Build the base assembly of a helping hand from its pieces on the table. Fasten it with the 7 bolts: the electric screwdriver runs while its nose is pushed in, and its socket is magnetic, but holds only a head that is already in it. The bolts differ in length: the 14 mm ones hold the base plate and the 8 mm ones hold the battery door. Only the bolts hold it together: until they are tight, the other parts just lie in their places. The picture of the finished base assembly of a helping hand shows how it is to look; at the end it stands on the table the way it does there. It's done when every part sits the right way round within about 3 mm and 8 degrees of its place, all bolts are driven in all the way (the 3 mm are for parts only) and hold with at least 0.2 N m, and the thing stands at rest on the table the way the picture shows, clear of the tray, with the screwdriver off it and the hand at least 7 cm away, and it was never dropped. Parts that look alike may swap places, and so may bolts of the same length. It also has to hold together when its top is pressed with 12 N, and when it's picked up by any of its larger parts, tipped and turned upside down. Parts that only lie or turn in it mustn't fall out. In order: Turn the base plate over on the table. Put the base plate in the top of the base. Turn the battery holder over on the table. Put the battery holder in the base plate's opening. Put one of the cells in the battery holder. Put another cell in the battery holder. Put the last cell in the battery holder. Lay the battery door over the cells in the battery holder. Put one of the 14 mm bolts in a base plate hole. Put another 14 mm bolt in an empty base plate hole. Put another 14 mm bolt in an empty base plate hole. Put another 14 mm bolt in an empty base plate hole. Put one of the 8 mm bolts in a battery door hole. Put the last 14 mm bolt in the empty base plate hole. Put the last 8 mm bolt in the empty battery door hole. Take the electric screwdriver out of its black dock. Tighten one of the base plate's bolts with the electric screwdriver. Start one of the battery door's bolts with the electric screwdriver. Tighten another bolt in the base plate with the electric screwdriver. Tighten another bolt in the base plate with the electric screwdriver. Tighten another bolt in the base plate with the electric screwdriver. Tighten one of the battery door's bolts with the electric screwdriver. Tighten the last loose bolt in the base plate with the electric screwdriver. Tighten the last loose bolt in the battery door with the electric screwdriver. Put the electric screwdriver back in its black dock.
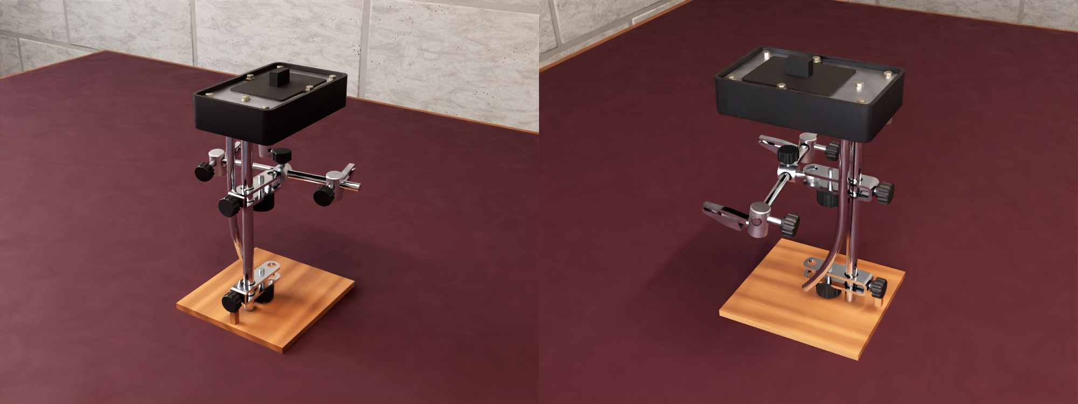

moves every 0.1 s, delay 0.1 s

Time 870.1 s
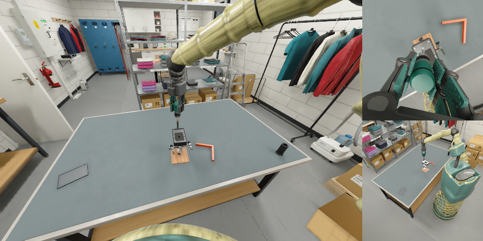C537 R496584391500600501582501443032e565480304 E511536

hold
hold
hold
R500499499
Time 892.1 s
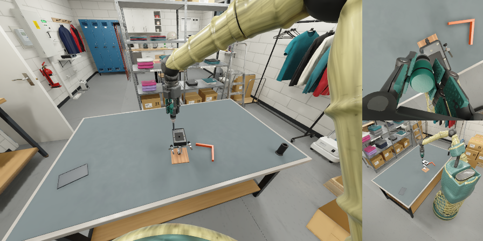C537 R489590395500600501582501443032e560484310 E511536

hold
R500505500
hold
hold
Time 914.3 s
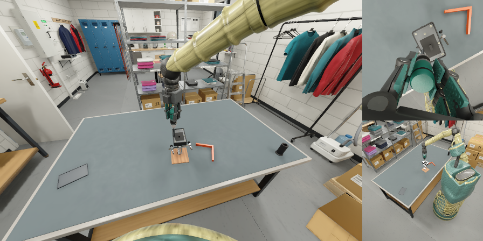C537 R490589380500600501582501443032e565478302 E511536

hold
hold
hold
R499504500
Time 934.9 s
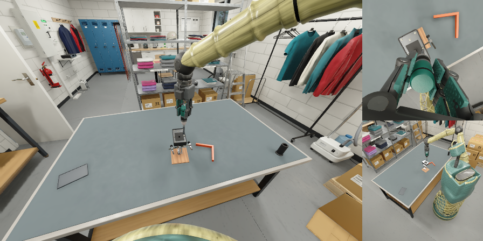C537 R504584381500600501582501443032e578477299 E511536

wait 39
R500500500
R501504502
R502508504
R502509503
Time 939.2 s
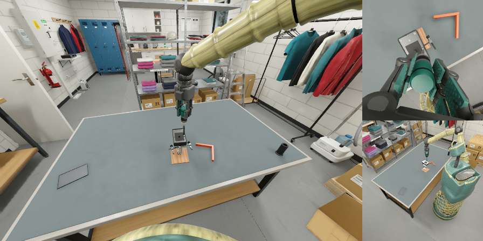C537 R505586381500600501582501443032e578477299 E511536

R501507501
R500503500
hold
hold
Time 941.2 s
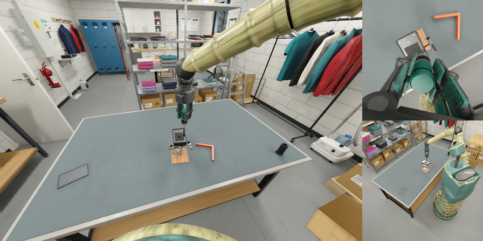C537 R505589382500600501582501443032e578479301 E511536

hold
hold
hold
hold
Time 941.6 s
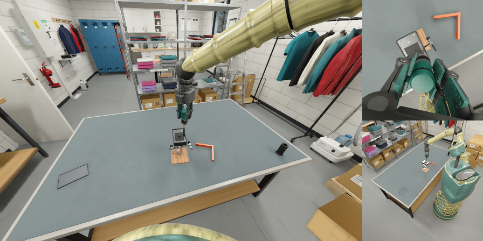C537 R505590382500600501582501443032e578479301 E511536

hold
R500505500
hold
hold
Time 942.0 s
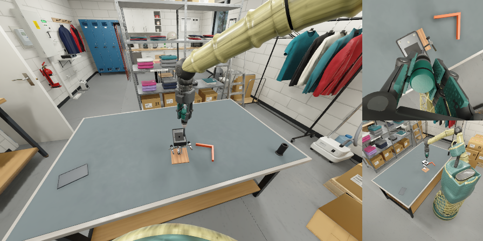C537 R505590382500600501582501443032e578479302 E511536

hold
hold
hold
hold
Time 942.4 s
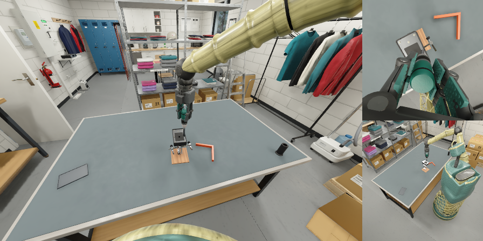C537 R505590382500600501582501443032e578479302 E511536

hold
hold
R500505499
hold
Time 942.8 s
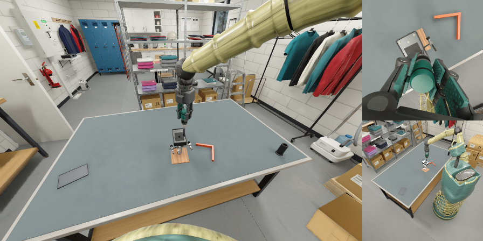C537 R505590382500600501582501443032e578479302 E511536

R499504500
hold
hold
hold
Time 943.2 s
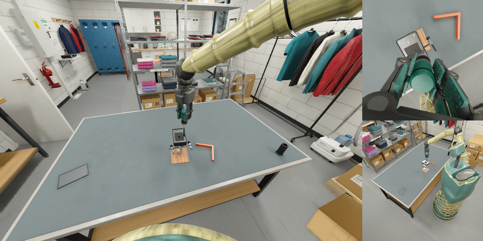C537 R505590382500600501582501443032e578479302 E511536

Re493498498
hold
hold
hold
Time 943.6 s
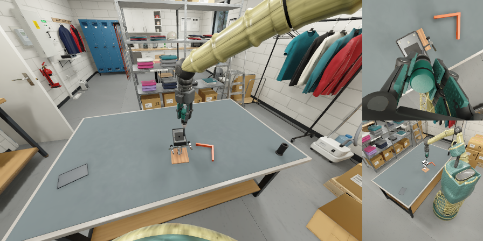C537 R505590382500600501582501443032e576478301 E511536

hold
hold
hold
hold
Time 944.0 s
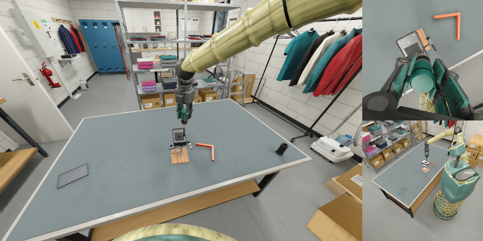C537 R505590382500600501582501443032e576478301 E511536

hold
hold
hold
hold
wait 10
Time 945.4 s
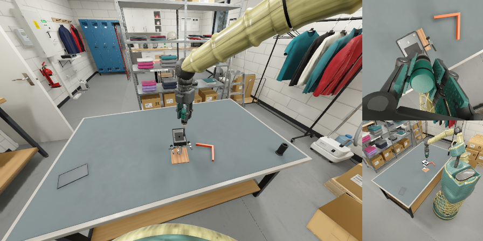C537 R505590382500600501582501443032e576478301 E511536

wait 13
R500502500
R500495500
R500489500
R500484499
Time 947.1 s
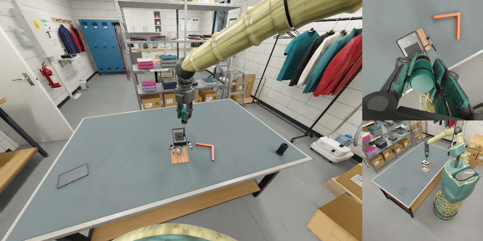C537 R505588382500600501582501443032e576478300 E511536

R499483499
R499490499
hold
hold
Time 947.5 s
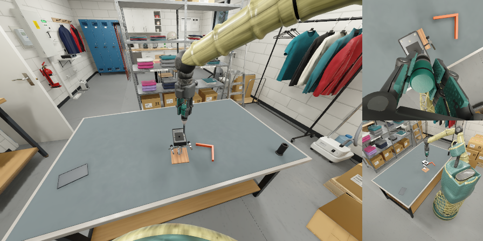C537 R505583382500600501582501443032e577476298 E511536

hold
hold
hold
hold
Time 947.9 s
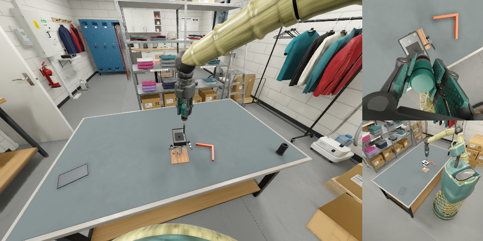C537 R505583382500600501582501443032e577476298 E511536

hold
hold
hold
hold
hold
hold
R500499500
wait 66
E496500
E476499
E447499
E420499
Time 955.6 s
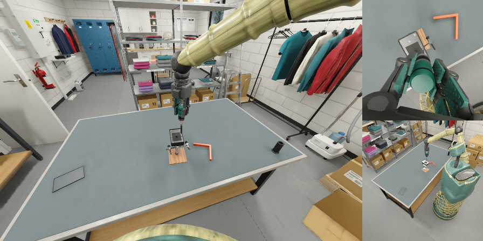C536 R497583382500600501585501447032e573476302 E508536

E411499
E425499
E453499
hold
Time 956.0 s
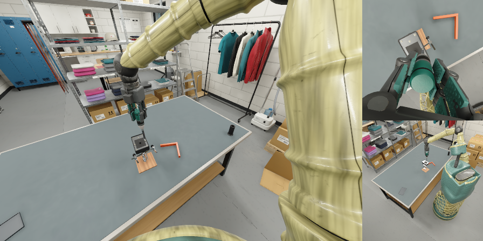C536 R445583372500600501598501479032e544476322 E488536

hold
hold
hold
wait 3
R502495501
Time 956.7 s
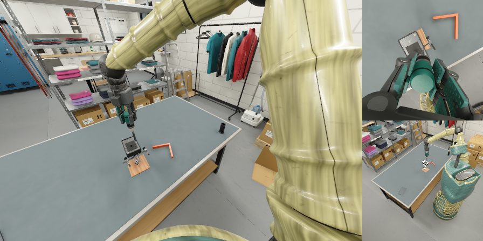C536 R438583369499600501599501484032e539477324 E486536

R506488503499500500500
R517485509
R531487517
R541490522
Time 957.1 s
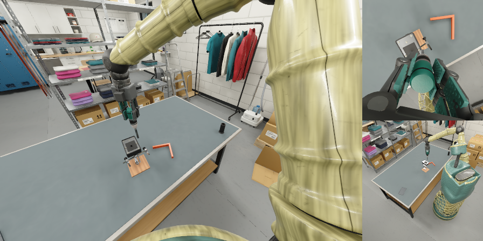C536 R444579372499600500599501484032e543476324 E486536

R544491523
R545493524
R548496525
R550500526
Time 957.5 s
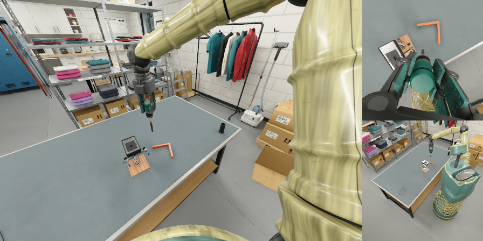C536 R463576382499600500599501484032e559477325 E486536

R549502527
R545504526
R543506526
R542507525
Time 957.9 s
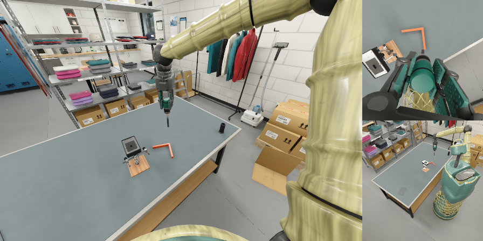C536 R484578394499600500599501484032e575480327 E486536

R544507524
R545508524
R545510523
R544512523
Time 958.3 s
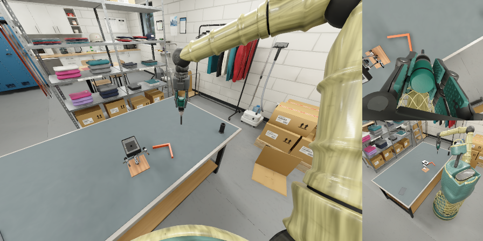C536 R504582405499600500599501484032e587485328 E486536

R543513524
R544514524
R545515523e524517505
R545513524
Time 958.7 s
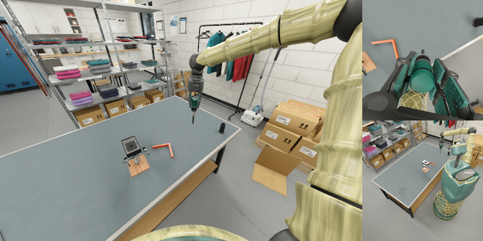C536 R524588415499600500599501484032e598491330 E486536

R545512525
R545511526
R546511524
R545511523e519518504
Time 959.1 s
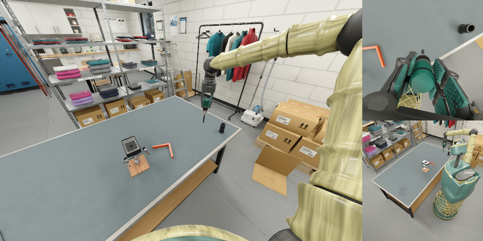C536 R544594426499600500599501484032e608499332 E486536

R543510523
R542512523
R541514522
R543514522
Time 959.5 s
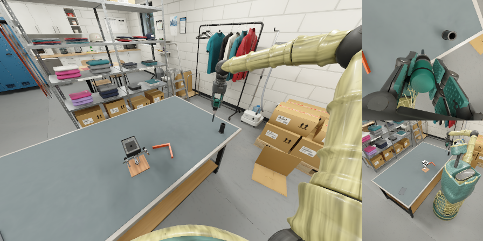C536 R564600437499600499599501484032e615507334 E486536

R545512523e512519507
R543512524
R540513524
R528515517
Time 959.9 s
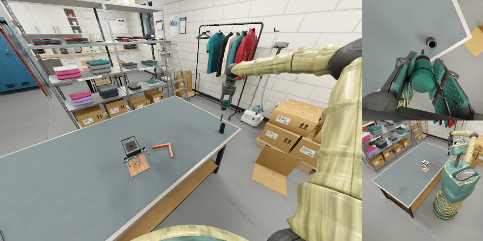C536 R583607447499600499599501484032e620515337 E486536

R514517508
R503513502501500499500
hold
hold
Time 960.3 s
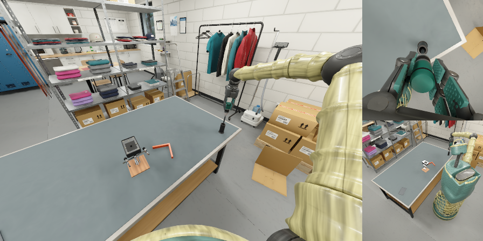C536 R589614451500600500599500484032e621521340 E486536

hold
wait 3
R499498499
hold
hold
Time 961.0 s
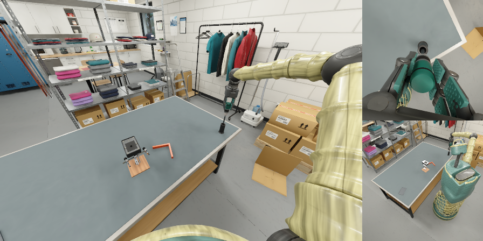C536 R589614451500600500599500484032e621521340 E486536

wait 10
R499500499
R499507499
R500515498
R500522498
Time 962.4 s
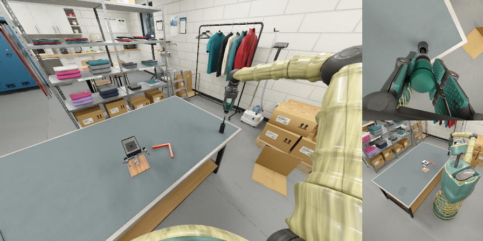C536 R589616451500600500599500484032e621521340 E486536

R500525499
R499526500
R499525500
R500525499
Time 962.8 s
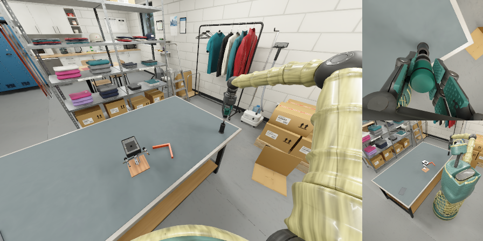C536 R589628451500600500599500484032e621525343 E486536

R500522499
R500517499
R499509499
R499503499
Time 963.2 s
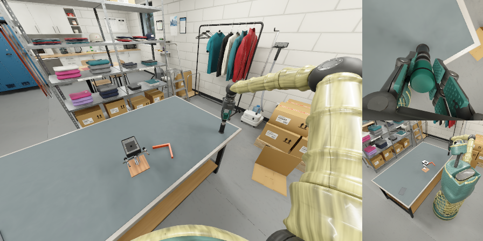C536 R589638450500600500599500484032e620529345 E486536

hold
hold
hold
Re489490502
hold
